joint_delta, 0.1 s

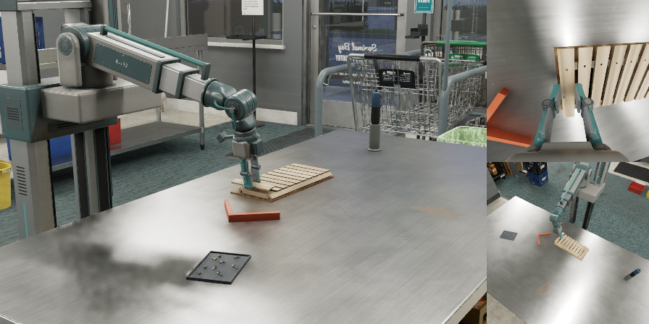R joints -5 75 55 54 11 -74 5, 599 93 48, 1 19 -98, 5 98 19, 23. Torso joints 690. Base. Camera 1687 -1411 578, -58 78 -25, 81 59 -1

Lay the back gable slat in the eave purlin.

R499495502502500505500496
